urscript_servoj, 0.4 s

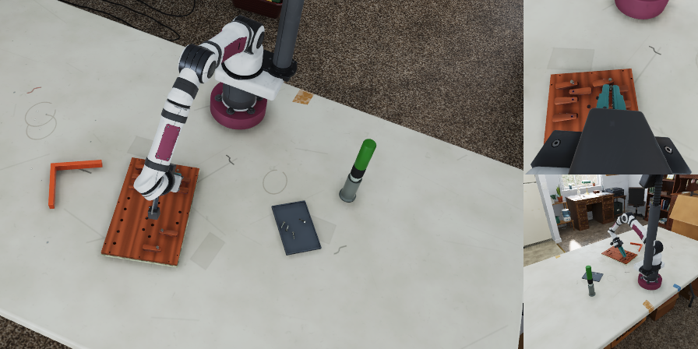R joints 2 60 76 -38 101 145, 335 -42 49, -64 -10 -76, -10 99 -5, 6. Camera 1062 356 1255, -56 -13 -82, -37 92 11
servoj([0.0384, 1.0436, 1.3290, -0.6664, 1.7616, 2.5345])
rq_move(235)

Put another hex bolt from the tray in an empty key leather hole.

servoj([0.0392, 1.0486, 1.3291, -0.6635, 1.7541, 2.5384])
rq_move(254)
